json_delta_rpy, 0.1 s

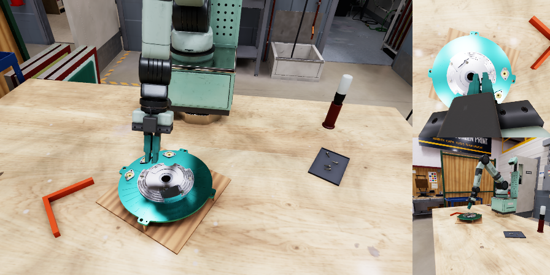R 429 -73 128, 39 -2 -92, 5 -100 5, 8. Camera 916 107 600, -78 -6 -62, -11 99 3

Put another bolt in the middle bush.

{"arm": {"position": {"x": -6.4, "y": -7.3, "z": 0.5}, "rotation": {"roll": -0.5, "pitch": 5.3, "yaw": -2.7}, "grip": 0.00}}
